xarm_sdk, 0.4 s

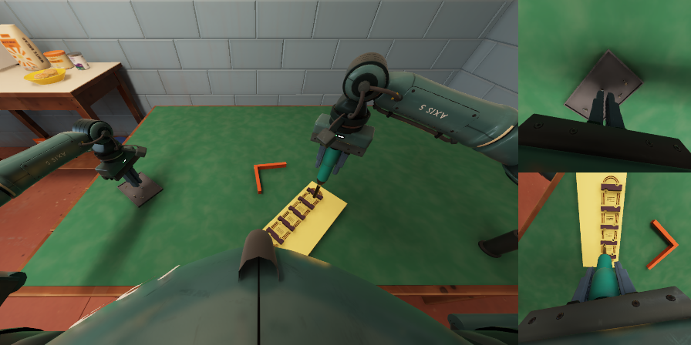R 417 -175 203, 1 0 -100, 50 86 0, 35. L 491 432 45, -1 -1 -100, -99 14 1, 6. Base. Head 0 48. Camera 108 0 518, 67 0 -74, 0 -100 0
right.set_servo_cartesian([417.1, -175.4, 203.0, 179.8, 0.4, 149.7])
right.set_gripper_position(268)
left.set_servo_cartesian([491.5, 431.9, 44.6, 179.4, -1.0, -98.0])
left.set_gripper_position(46)
base.move(0.0, 0.0, 0.0)
head.move(-0.1, 47.9)

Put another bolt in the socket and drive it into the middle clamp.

right.set_servo_cartesian([416.9, -175.3, 204.0, 179.8, 0.4, 149.7])
right.set_gripper_position(7)
left.set_servo_cartesian([497.4, 445.8, 24.6, 180.0, 0.5, -97.9])
left.set_gripper_position(62)
base.move(0.0, -0.1, 0.0)
head.move(-0.2, 47.9)
